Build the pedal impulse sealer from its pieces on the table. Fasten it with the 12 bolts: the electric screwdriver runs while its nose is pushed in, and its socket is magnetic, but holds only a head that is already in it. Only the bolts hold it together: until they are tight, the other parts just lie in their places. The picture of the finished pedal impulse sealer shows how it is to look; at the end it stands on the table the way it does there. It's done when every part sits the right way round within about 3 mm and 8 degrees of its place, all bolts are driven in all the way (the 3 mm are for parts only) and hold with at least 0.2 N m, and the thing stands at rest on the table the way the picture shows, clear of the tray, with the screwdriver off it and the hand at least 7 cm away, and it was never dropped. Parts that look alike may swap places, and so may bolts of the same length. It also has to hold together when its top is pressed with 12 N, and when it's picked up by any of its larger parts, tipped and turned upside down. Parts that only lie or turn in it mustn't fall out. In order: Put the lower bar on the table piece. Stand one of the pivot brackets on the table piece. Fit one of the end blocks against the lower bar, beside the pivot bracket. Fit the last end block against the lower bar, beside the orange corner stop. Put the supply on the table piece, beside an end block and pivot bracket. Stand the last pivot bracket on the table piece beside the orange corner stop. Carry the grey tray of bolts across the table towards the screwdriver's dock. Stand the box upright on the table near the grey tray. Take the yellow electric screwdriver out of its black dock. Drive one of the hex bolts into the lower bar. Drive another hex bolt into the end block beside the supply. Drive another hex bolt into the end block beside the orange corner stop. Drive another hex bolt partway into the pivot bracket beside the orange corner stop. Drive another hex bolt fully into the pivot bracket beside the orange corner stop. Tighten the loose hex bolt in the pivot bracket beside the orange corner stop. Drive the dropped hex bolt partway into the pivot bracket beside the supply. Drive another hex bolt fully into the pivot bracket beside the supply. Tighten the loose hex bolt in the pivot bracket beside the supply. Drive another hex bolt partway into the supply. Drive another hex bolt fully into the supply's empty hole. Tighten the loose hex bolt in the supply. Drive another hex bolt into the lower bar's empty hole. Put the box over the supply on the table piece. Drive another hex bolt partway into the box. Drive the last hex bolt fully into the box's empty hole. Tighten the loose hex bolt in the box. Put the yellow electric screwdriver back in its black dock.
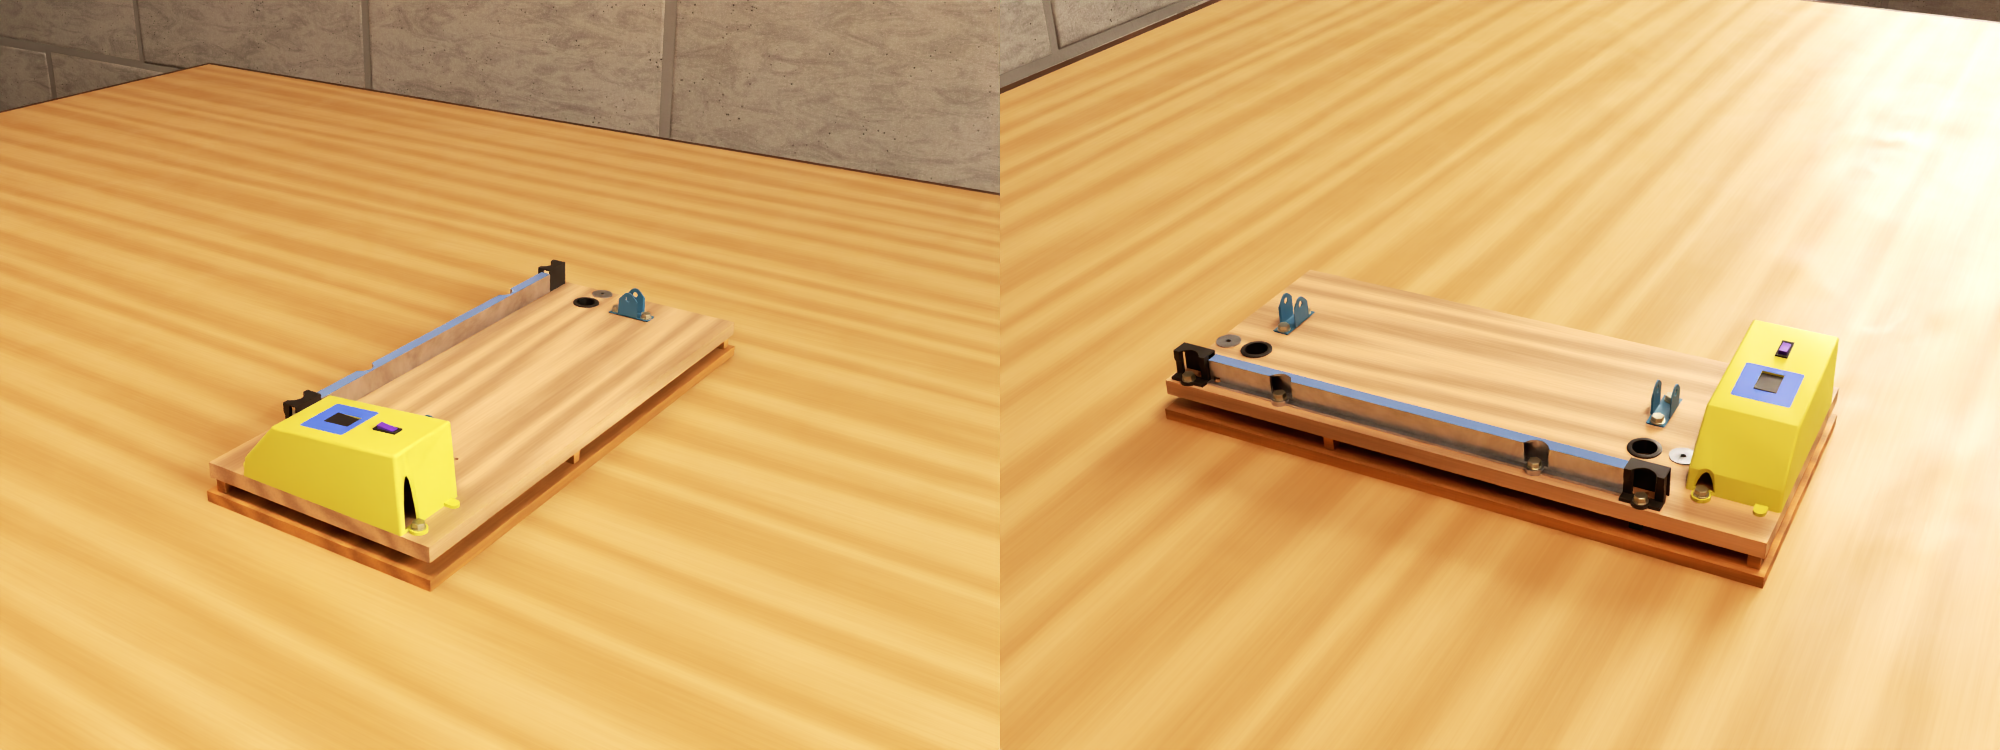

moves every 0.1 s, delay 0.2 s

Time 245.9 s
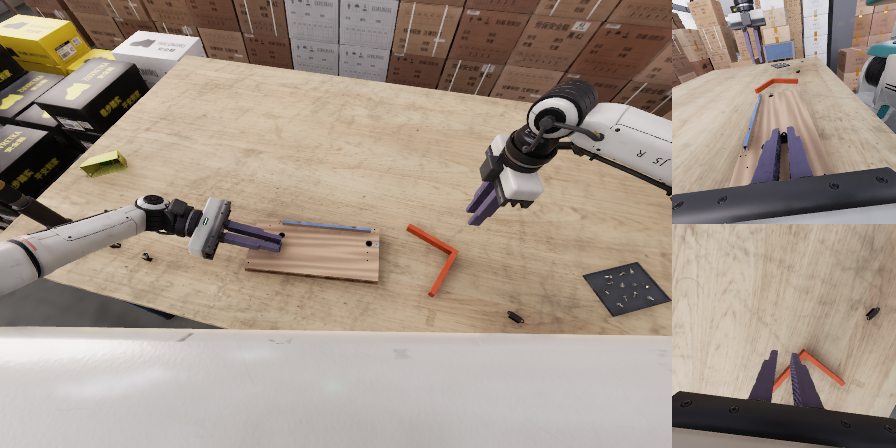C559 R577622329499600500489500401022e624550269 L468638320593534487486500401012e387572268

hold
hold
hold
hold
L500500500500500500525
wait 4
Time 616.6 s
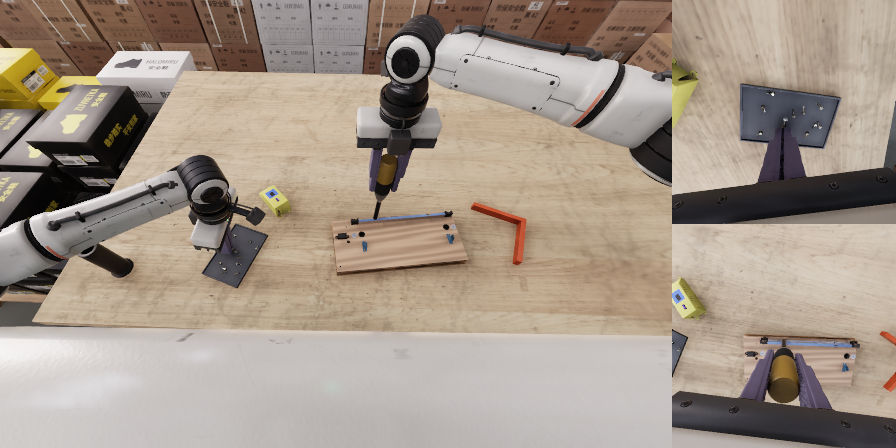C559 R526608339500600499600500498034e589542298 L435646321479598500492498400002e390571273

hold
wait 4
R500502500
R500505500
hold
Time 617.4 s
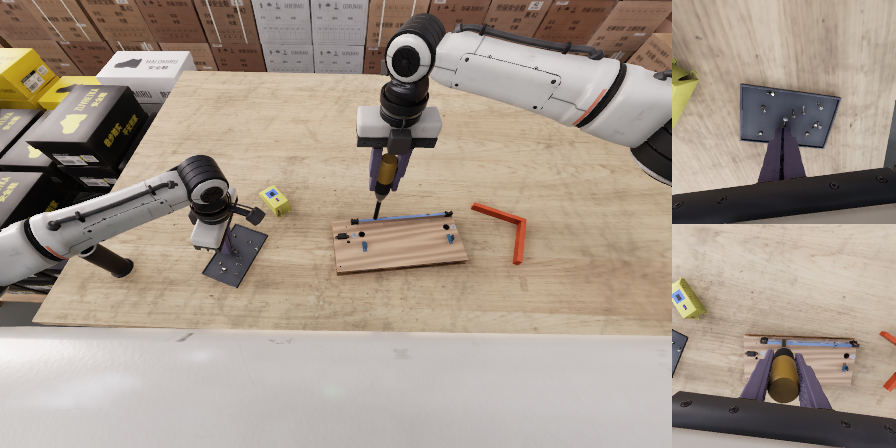C559 R526608339500600499600500498034e589542298 L434646321479598500492498400002e390571273

R501504500
R501504500e501498500
hold
R500504500
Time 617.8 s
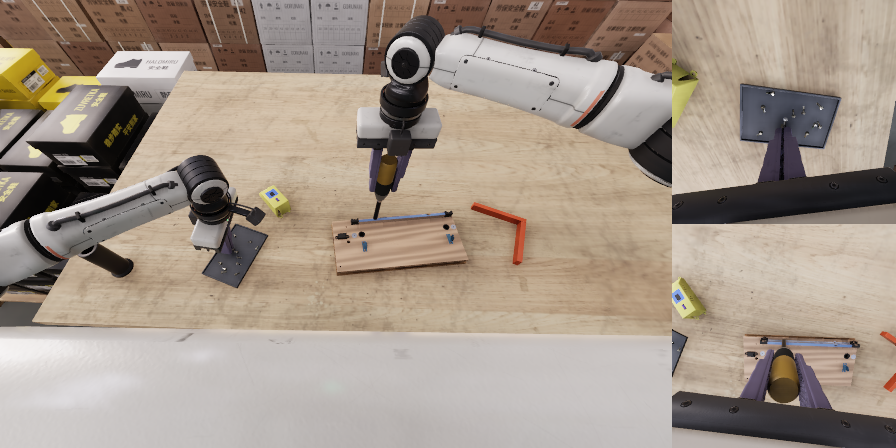C559 R526609339499600499600501498034e589542298 L435646321479598500492498400002e390571273

hold
hold
hold
R500504499
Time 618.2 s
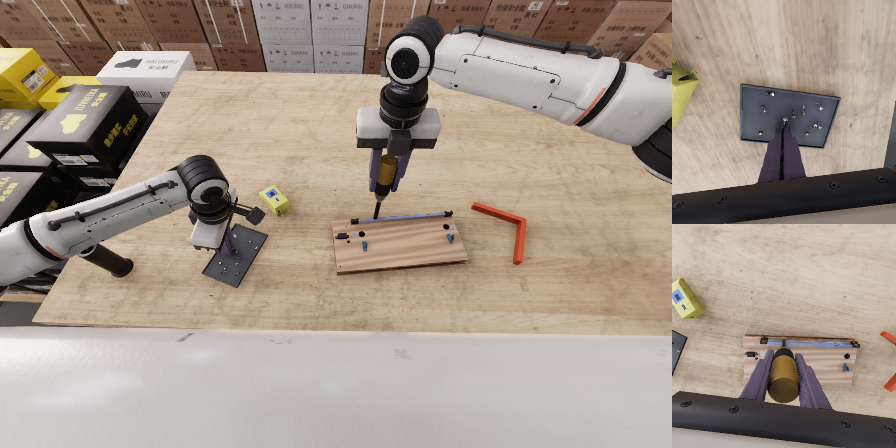C559 R526609339500600499600500498034e589541298 L435646321479598500492498400002e390571273

hold
hold
R501504500
hold
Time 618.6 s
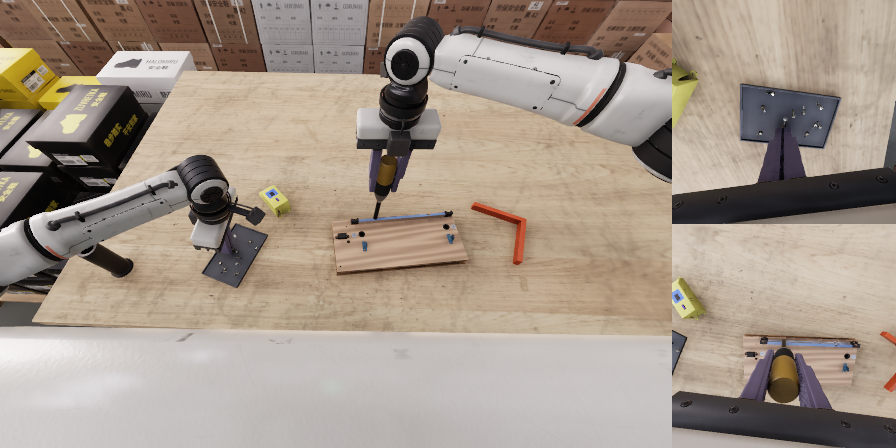C559 R526609339500600499600500498034e589541298 L435646321479598500492498400002e390571273

hold
R500504499
hold
hold
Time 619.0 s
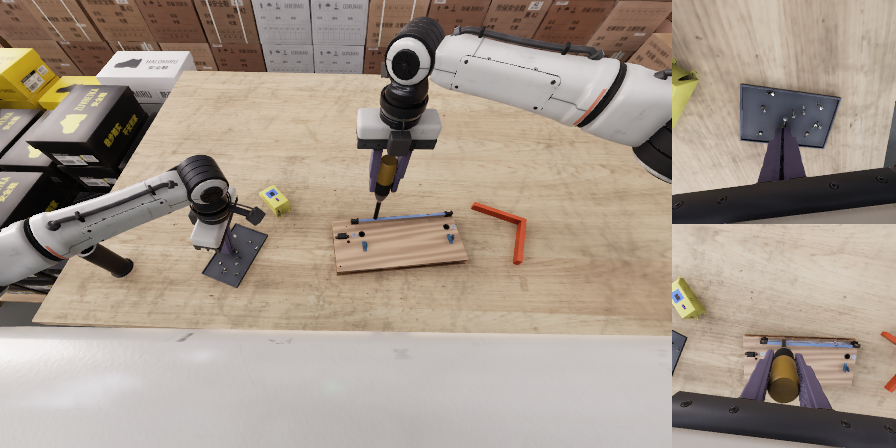C559 R526609339499600499600500498034e590541298 L435646321479598500492498400002e390571273

R500504500
hold
hold
hold
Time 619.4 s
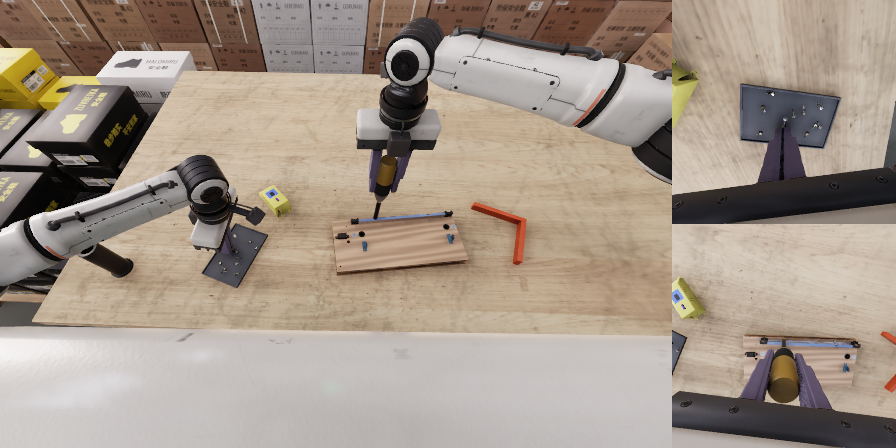C559 R526609339500600499600500498034e589541298 L435646321479598500492498400002e390571273

hold
R500501499
R500498499
hold
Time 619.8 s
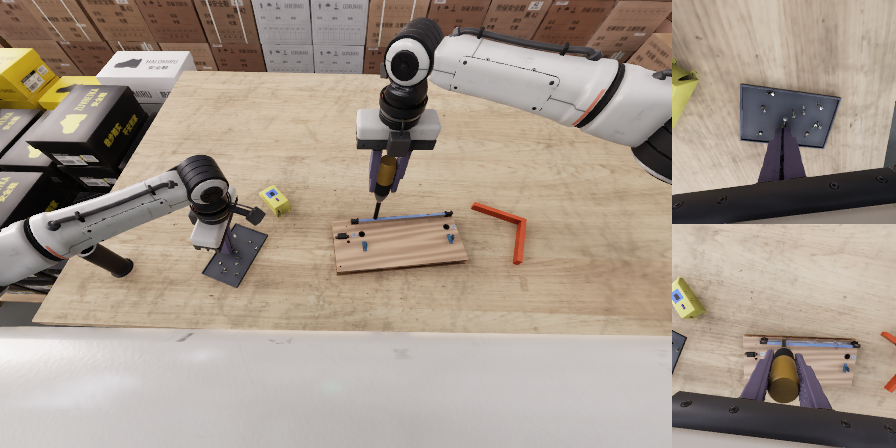C559 R526609339500600499600500498034e589541298 L435646321479598500492498400002e390571273

hold
R500500500
hold
hold
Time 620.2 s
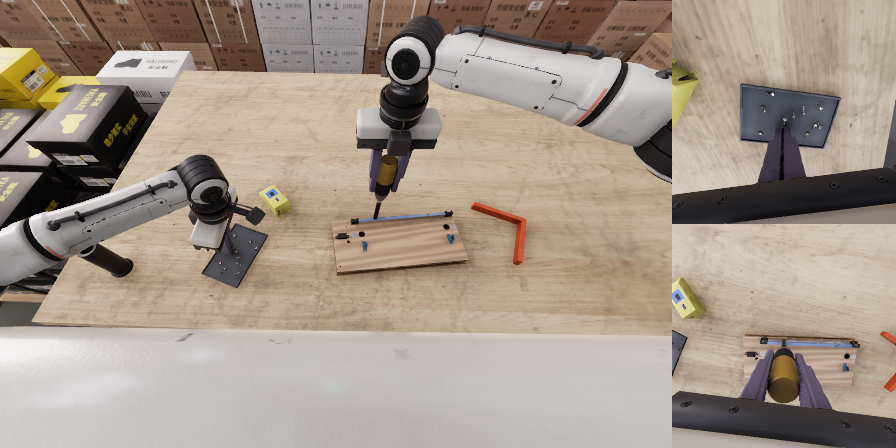C559 R526608339500600499600500498034e590541298 L435646321479598500492498400002e390571273

hold
hold
hold
hold
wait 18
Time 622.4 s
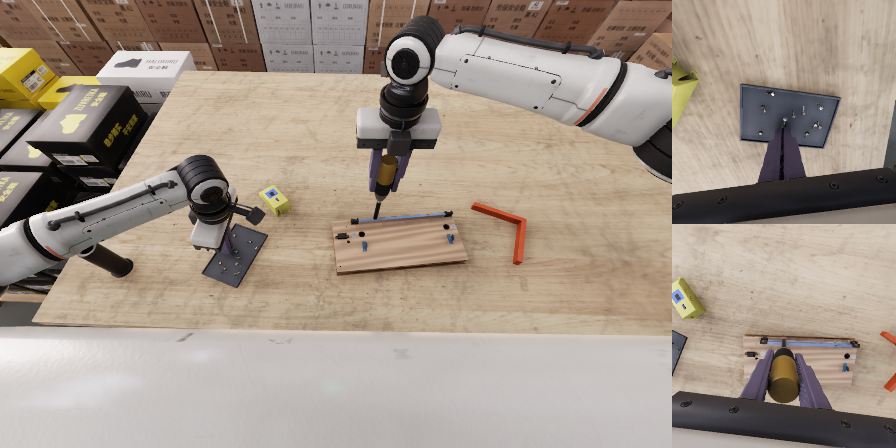C559 R526608339500600499600500498034e589541298 L434646321479598500492498400002e390571273

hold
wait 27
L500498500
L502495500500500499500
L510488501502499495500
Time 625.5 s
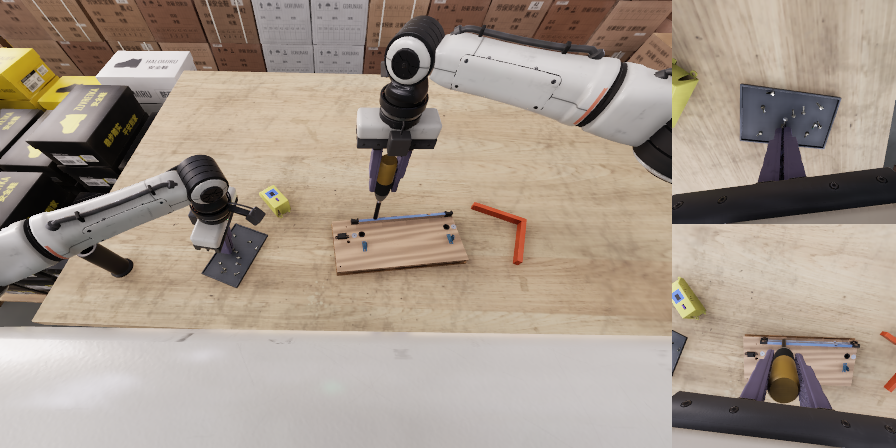C559 R526608339500600499600500498034e589541298 L435646321479598500492498400002e390571273

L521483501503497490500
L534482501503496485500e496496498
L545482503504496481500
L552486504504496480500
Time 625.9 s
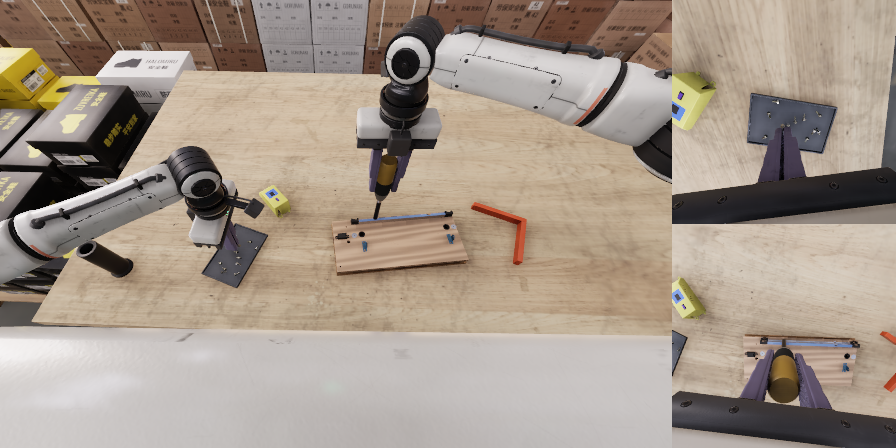C559 R526608339500600499600500498034e590541298 L441640321490599502495502400002e389570272

L554492502503496480504
L555496503503496481500
L555497503503496482500e511514499
L555498503503496482500
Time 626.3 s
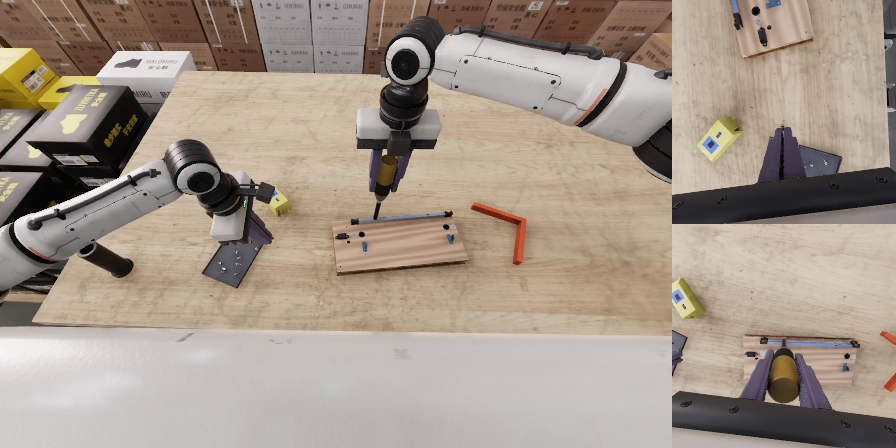C559 R526609338500600499600500498034e589541298 L464635322519598508502507400002e390573271

L555498502503496483500
L555498503502496483500
L555497503502497483500e519517498
L554497503502497482500
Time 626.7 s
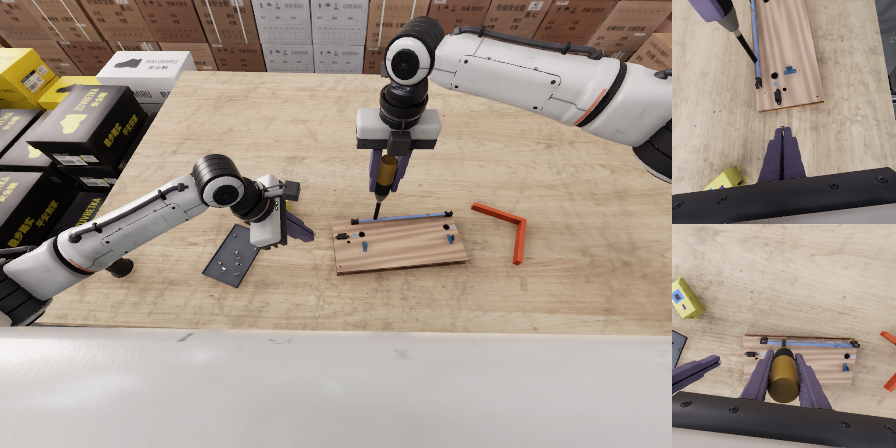C559 R526609338500600499600500498034e590541298 L489634323544589513511509401002e397580271

L554498503502497482500
L554499502501497481500
L553501502501497480500e524520490
L550505502501497478500
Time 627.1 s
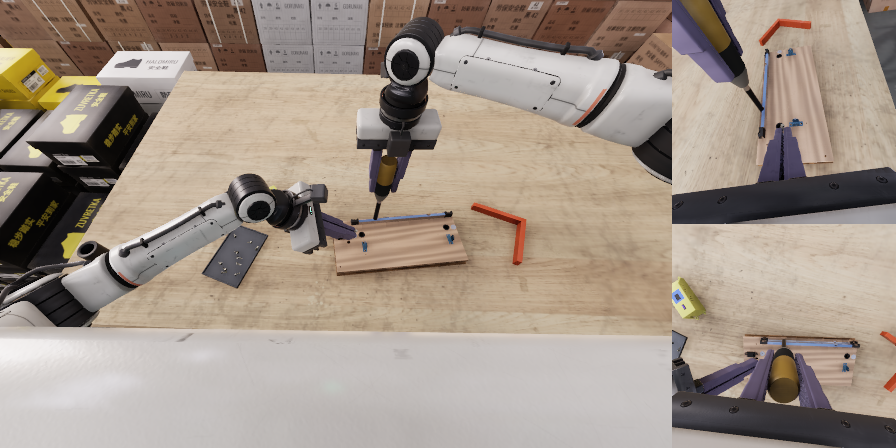C559 R526609339500600499600500498034e590541298 L513634324565574517517507402002e407589270

L546508501501497478500
L534511501501497483500
L520513500501498489500
L509512500e506503498
